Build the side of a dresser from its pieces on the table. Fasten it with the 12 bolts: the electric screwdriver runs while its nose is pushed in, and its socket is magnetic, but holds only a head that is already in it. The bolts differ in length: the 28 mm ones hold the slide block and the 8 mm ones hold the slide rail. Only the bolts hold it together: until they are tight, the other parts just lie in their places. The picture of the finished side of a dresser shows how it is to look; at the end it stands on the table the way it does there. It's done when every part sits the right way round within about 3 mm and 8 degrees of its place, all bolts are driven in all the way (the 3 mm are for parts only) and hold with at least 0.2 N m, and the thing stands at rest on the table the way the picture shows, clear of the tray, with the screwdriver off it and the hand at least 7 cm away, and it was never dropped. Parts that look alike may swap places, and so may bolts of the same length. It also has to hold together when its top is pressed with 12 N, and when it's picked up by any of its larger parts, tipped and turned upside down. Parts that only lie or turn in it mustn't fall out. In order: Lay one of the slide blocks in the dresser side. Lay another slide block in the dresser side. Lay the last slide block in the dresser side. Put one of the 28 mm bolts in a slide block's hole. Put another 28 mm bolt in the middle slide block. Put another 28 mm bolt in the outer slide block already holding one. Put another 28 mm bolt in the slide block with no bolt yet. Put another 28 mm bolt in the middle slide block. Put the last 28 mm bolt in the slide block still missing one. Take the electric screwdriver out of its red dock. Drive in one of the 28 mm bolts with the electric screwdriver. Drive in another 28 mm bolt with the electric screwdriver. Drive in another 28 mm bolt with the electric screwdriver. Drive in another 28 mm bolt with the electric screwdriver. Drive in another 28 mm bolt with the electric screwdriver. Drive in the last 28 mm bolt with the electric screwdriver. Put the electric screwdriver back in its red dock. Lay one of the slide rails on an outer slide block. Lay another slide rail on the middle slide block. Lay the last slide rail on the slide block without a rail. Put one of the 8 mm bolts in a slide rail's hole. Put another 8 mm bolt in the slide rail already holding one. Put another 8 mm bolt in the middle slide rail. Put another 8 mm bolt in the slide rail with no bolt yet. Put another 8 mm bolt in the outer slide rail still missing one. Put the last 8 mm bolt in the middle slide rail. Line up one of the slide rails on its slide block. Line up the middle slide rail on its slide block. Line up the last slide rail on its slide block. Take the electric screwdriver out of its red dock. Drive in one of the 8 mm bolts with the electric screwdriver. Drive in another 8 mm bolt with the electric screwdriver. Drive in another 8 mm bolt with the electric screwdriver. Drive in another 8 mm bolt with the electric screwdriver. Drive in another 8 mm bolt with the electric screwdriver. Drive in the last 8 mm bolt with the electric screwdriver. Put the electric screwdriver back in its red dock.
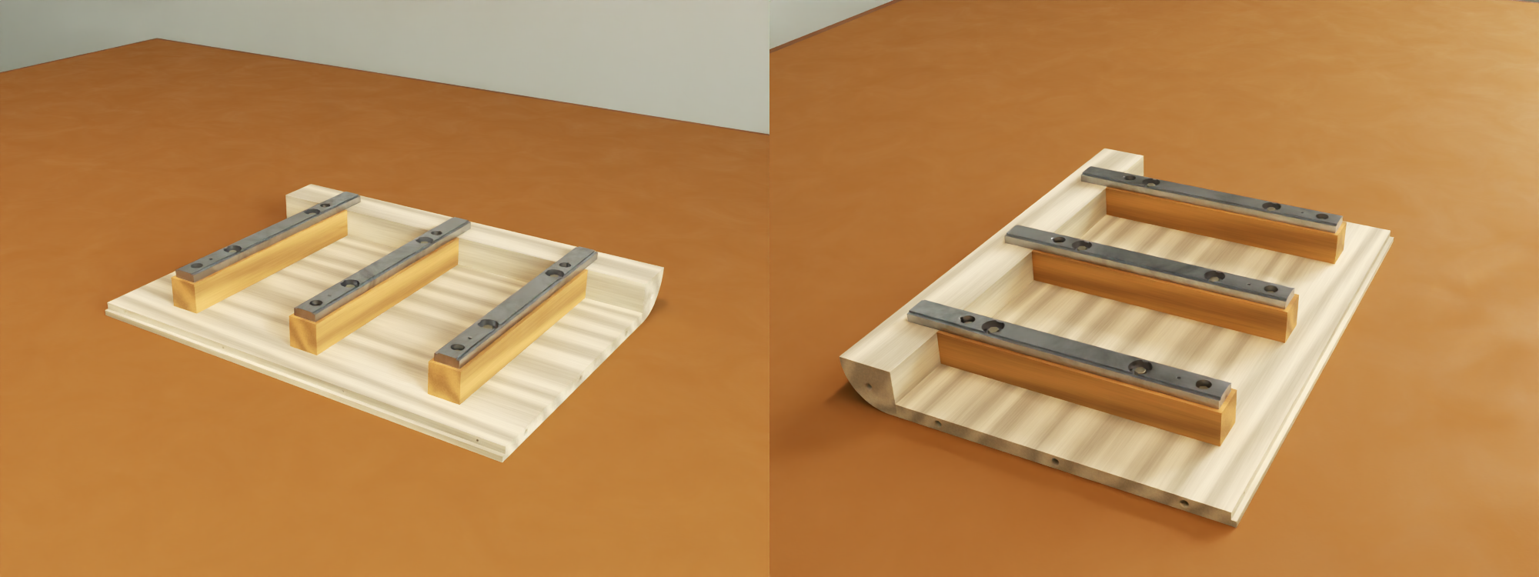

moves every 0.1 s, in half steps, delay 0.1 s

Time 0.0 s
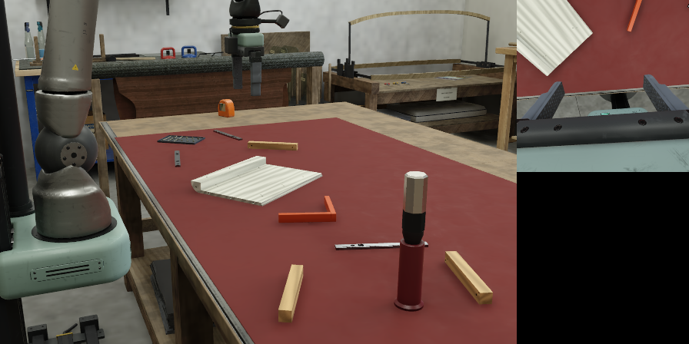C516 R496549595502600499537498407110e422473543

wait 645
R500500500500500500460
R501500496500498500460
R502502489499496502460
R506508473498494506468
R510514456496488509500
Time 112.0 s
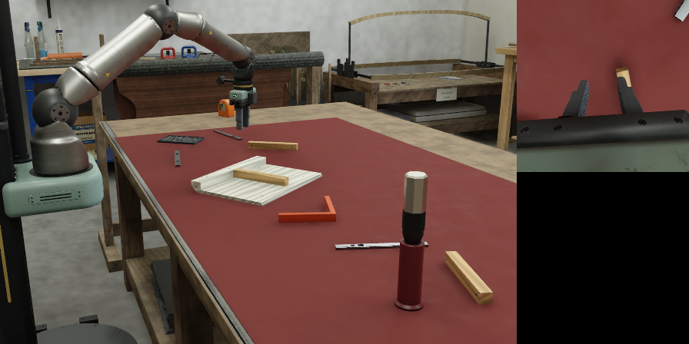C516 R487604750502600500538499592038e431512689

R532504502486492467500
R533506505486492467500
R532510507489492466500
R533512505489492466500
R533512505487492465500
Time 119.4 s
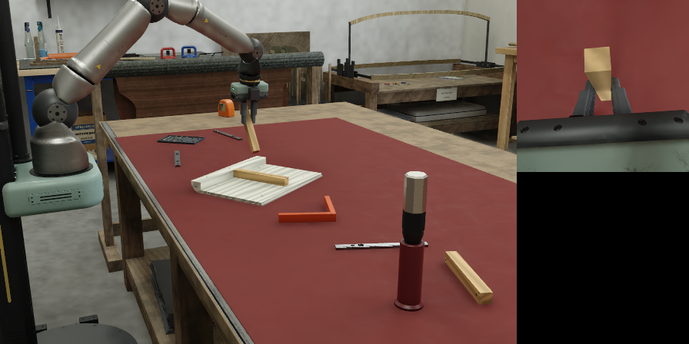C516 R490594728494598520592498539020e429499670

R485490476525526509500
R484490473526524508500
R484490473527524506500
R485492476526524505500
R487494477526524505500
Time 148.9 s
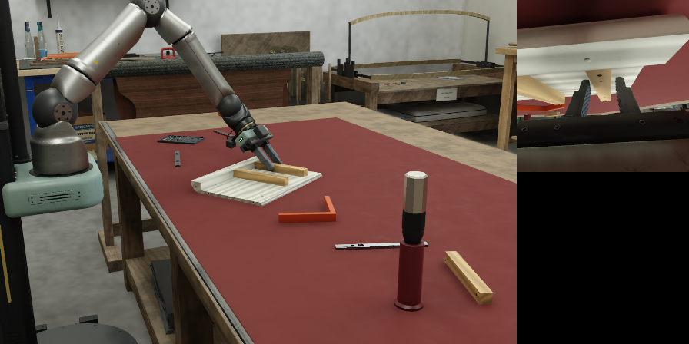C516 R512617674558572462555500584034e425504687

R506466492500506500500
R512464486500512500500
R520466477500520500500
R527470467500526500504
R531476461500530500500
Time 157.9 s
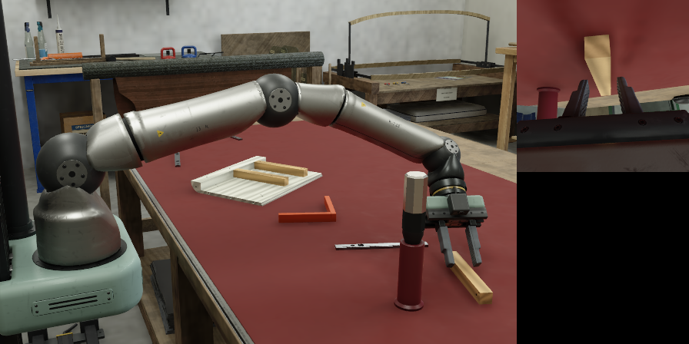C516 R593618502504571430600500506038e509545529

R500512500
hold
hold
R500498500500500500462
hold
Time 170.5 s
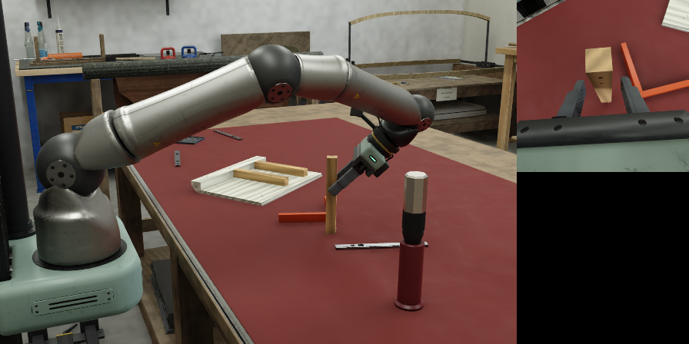C516 R539596558429570513516497599048e508529507

hold
R500500500500500500460
R500500500500500500460
R500500500500500500460
R500500500500500500479
hold
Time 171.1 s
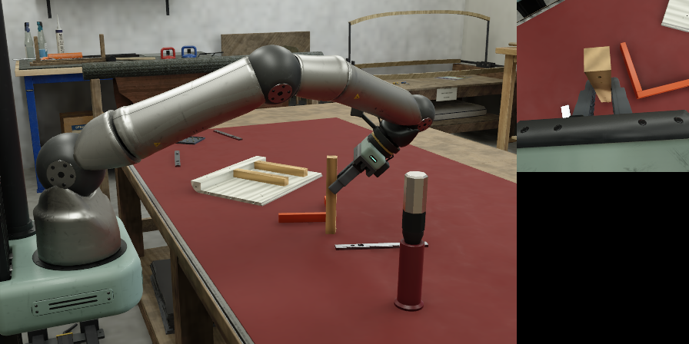C516 R539596558429570513516497599020e508529507

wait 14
R500498500
R500494500
R497484505499500497500
R492476512499502494500
R483470522497504486500
R473468533496506481500
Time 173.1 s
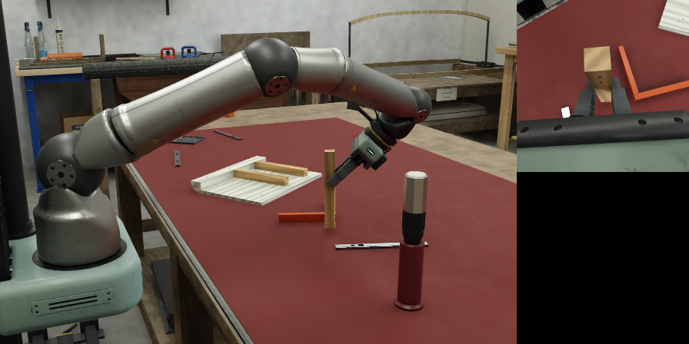C516 R538592560433573513517498598020e505523507

R466472544494508472500
R463482552493510467500
R457488558492510466500
R456494559492510466500
R457500558492510466500
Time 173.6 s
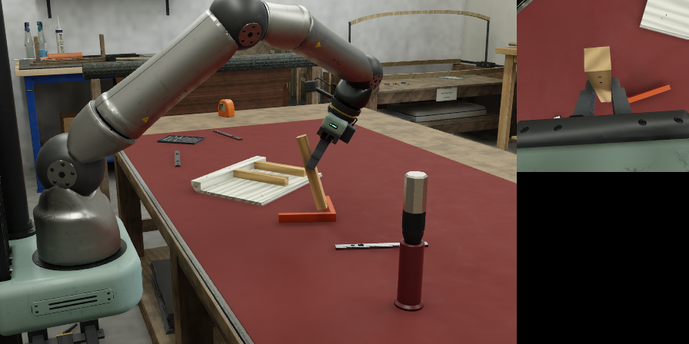C516 R526588575459590512525498597020e491503511

R458502556492510466500
R458504556490510465500
R457506558489510466500
R456508559489510466500
R456512559487510465500
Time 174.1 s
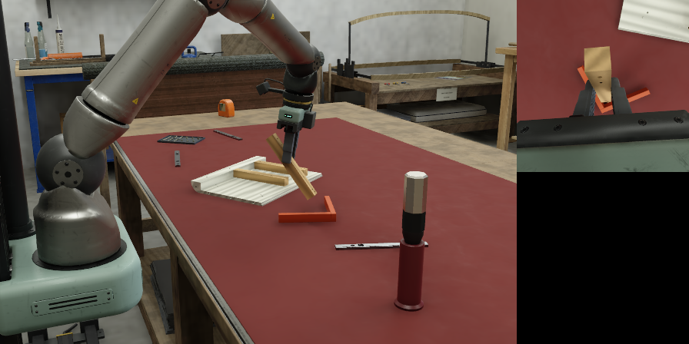C516 R514590591491599505534498594020e475492523

R455514557486510467500
R457514558486510467500
R457518558486510467500
R454520558484510466500
R457522558483510467500
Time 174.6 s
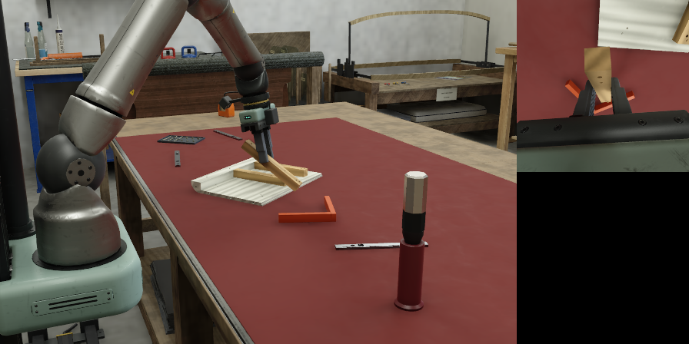C516 R502595607523597490542499591020e463491542

R457524558483510467500
R455528557482510469500
R455532557482510469500
R459538554482510469500
R460542553483508472500
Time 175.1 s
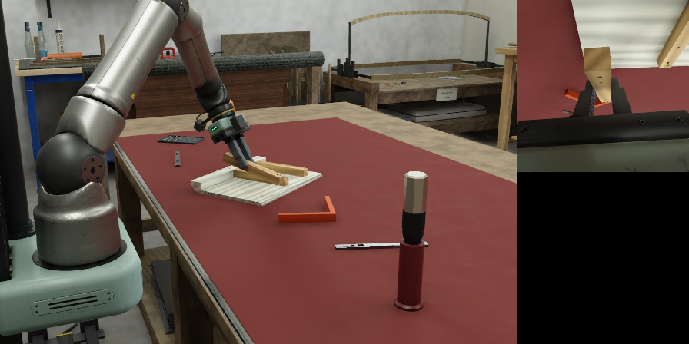C516 R490604623548583472551500586020e453504567

R465546546485506476500
R471546536489506481500
R482540524493504488500
R489532512496502495500
R495520504
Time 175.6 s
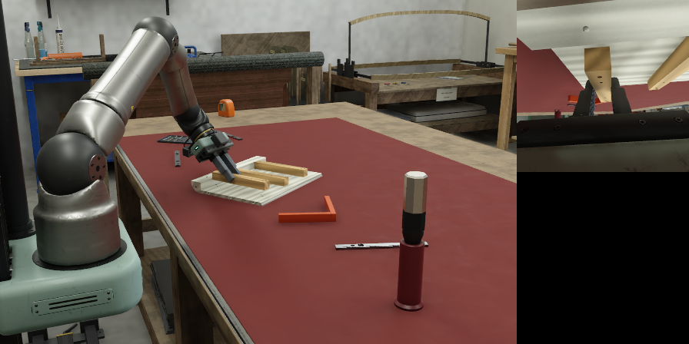C516 R484615631558572462555500584020e447520582

R497510501
R500502500
hold
hold
R500500500
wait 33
R499502502501498498500
R499504502
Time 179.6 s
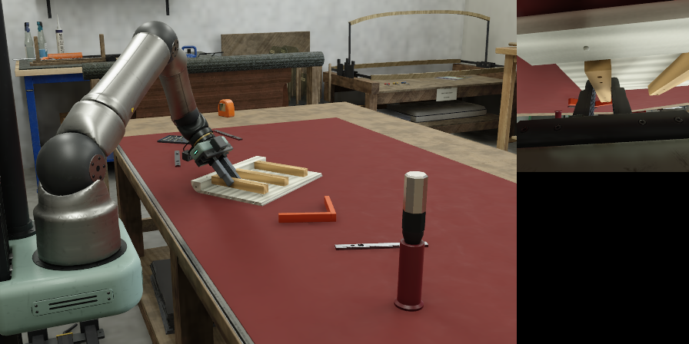C516 R484616631558572462555500584020e446521583

R496508502
R497508501501500498500
R497508501
hold
R500504500
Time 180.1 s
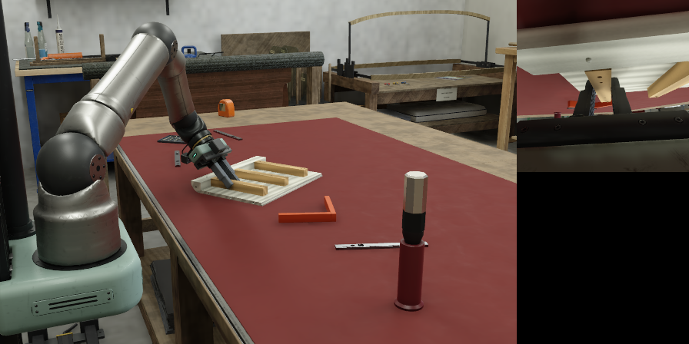C516 R483618632559572463554499584020e446522583

hold
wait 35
R500504500500500500514
hold
hold
hold
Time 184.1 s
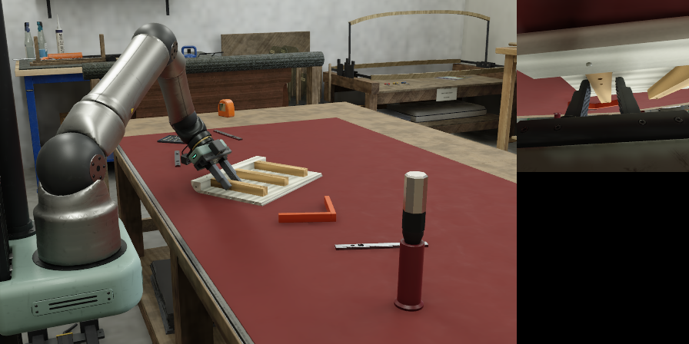C516 R483619632559572463554499584034e446522583

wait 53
R500498500
R500494500
R500486500
R501478498
R501468498500504500500
R500462500500508500500
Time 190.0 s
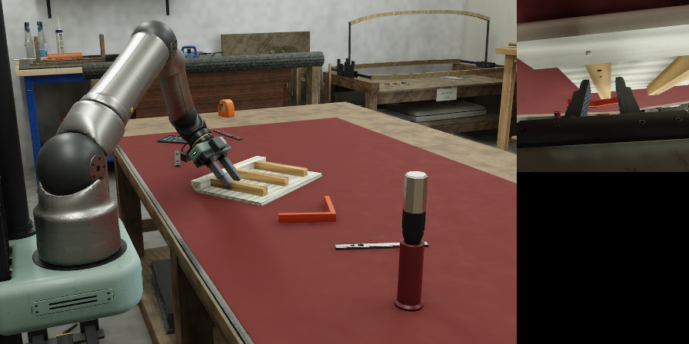C516 R483615632559572463554499584034e446520582

R502464501499516502500
R503466502499524502478
R506472502500530500500
R506478502502532501500
R506486502502532501500
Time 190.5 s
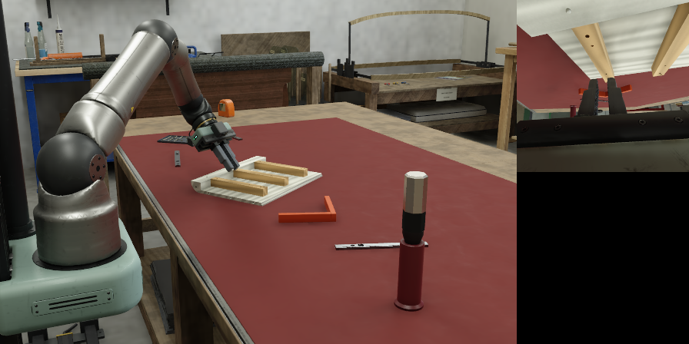C516 R484606632550572452570499571012e447522583

R506492502500532500500
R503498502500528500500
R504502501502524501500
R503502499502516501500
R503502499500508500500
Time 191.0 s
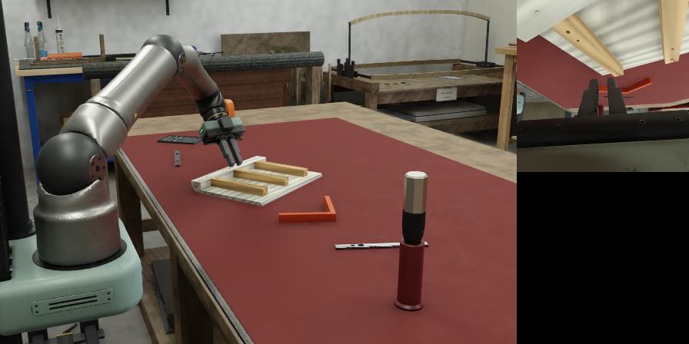C516 R485604633535573441586499550012e450530586

hold
hold
hold
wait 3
B500503500
B500509500
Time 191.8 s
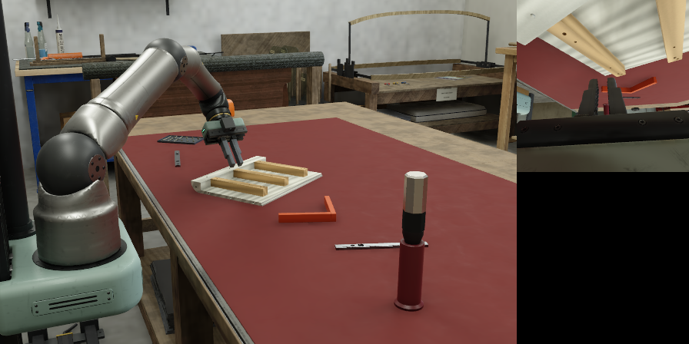C516 R485605634534573441587499549012e450531586

R499502502 B500515500
B500521500
B501526500
B501531500
B500537500
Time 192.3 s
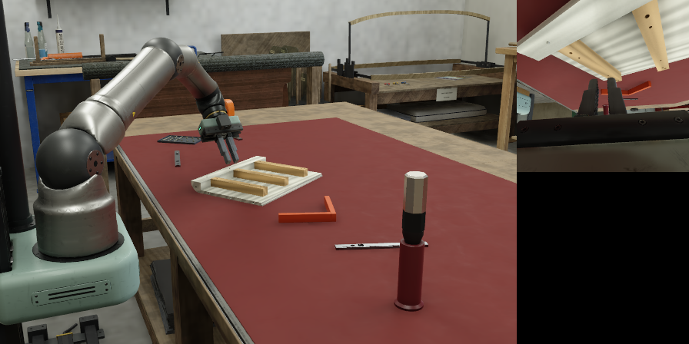C516 R481605645534573441587499549012e446531598

B500542500
B500546500
B500550500
B501554500
B501559500
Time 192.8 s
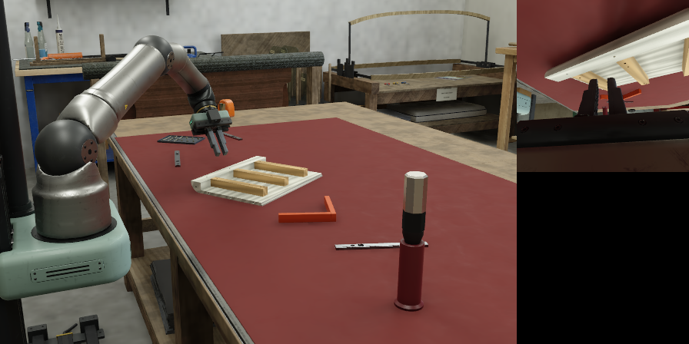C516 R471605670534573441587499549012e437531622

B500562500
B500564500
B500567500
B500569500
B501571500
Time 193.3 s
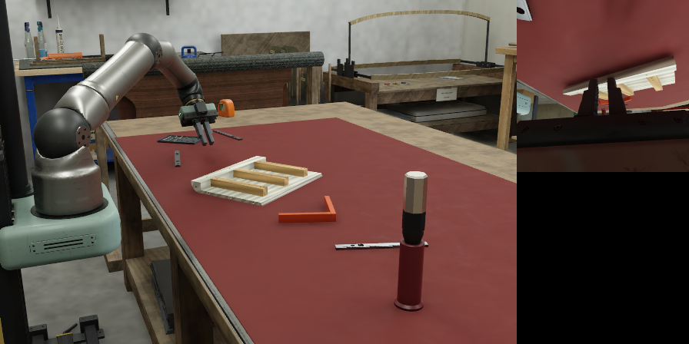C516 R458605703534573441587499549012e424531656

B501572500
B500573501
B500573501
B501573500
B501572500
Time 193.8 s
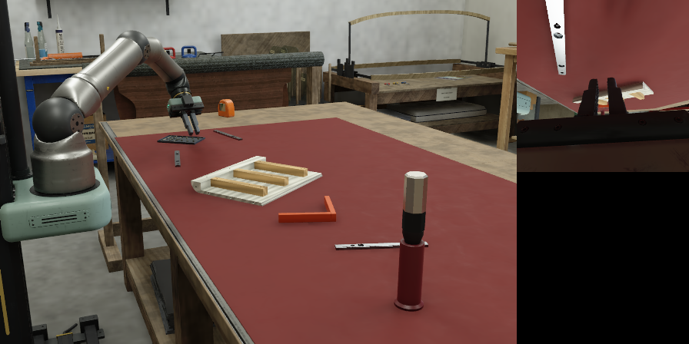C516 R444605741534573441587499549012e410531694

B500571500
B500570500
B501567500
B501565500
B500562500
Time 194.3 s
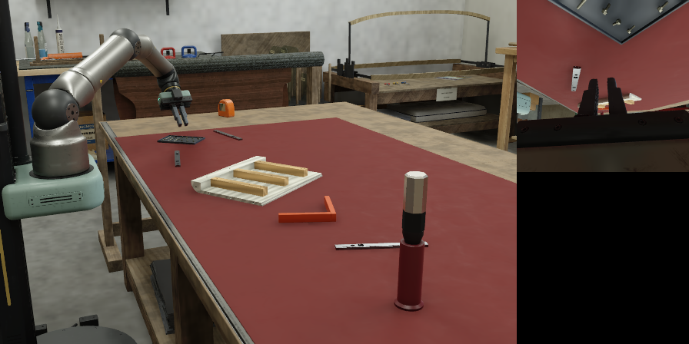C516 R431605776534573441587499549012e397531729

B500559500
B501555500
B501551500
B500547500
B500543500
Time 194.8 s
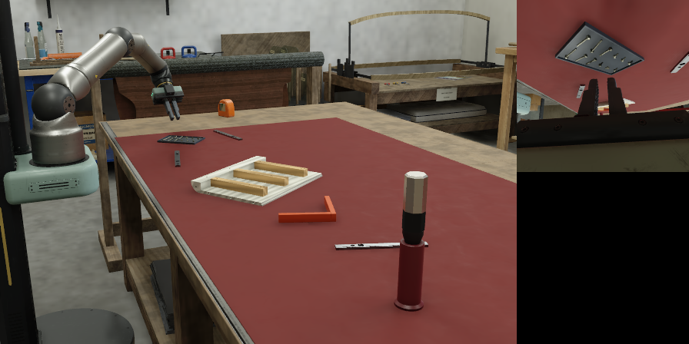C516 R420605804534573441587499549012e386531757

B501538500
B501532500
B500526500
B500521500
B500516500
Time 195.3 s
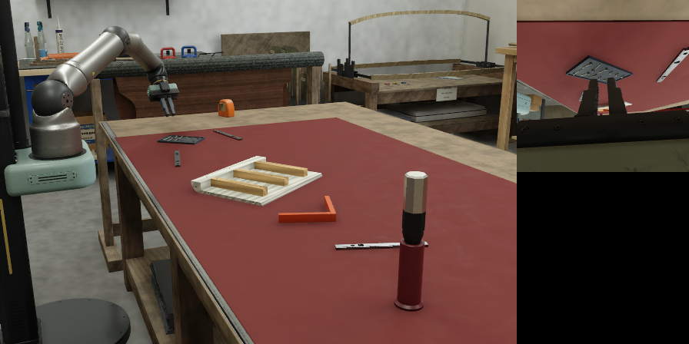C516 R414605820534573441587499549012e380531773

B500510500
hold
hold
hold
hold
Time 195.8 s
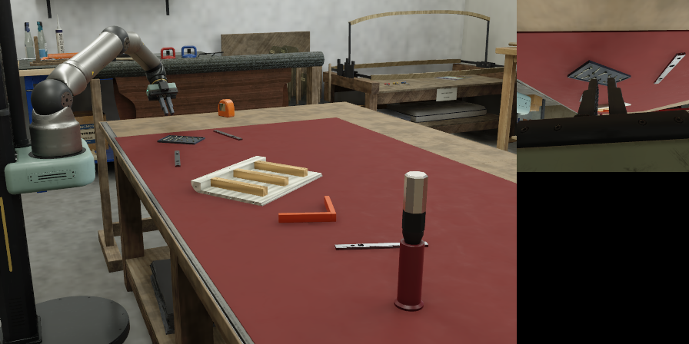C516 R414605822534573441587499549012e379531775

hold
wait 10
R501500498500502500500
R504498493500506500500
R508498484500512500500
R513500477500518500500
